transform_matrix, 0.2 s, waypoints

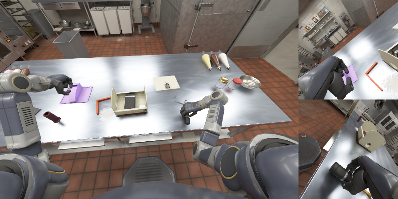R 417 -298 32, 2 0 -100, 17 98 1, 29, tips 16 23 124, 21 68 125, 4 68 125, -13 66 122, -27 64 109. L 504 397 263, 14 0 -99, -99 0 -14, 3, tips 18 -34 106, 18 -60 108, 6 -44 74, -10 -40 66, -21 -39 60. Base. Camera 107 -5 673, 59 -4 -80, -7 -100 0
right matrix: -0.985 0.173 0.018 0.417 0.173 0.985 0.002 -0.298 -0.017 0.005 -1.000 0.032; gripper: 0.029; thumb: 0.016 0.023 0.124; index: 0.021 0.068 0.125; middle: 0.004 0.068 0.125; ring: -0.013 0.066 0.122; little: -0.027 0.064 0.109
left matrix: -0.002 -0.990 0.139 0.504 -1.000 0.002 0.001 0.397 -0.001 -0.139 -0.990 0.263; gripper: 0.003; thumb: 0.018 -0.034 0.106; index: 0.018 -0.060 0.108; middle: 0.006 -0.044 0.074; ring: -0.010 -0.040 0.066; little: -0.021 -0.039 0.060
base: 0.000 0.000 0.000

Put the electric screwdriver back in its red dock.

right matrix: -0.985 0.173 -0.027 0.417 0.173 0.985 0.005 -0.299 0.027 0.000 -1.000 0.032; gripper: 0.015; thumb: 0.015 0.054 0.113; index: 0.021 0.051 0.120; middle: 0.005 0.058 0.121; ring: -0.012 0.061 0.121
left matrix: -0.002 -0.990 0.139 0.504 -1.000 0.002 0.002 0.397 -0.002 -0.139 -0.990 0.263; index: 0.018 -0.059 0.108; middle: 0.006 -0.044 0.073; ring: -0.010 -0.041 0.065; little: -0.021 -0.039 0.059
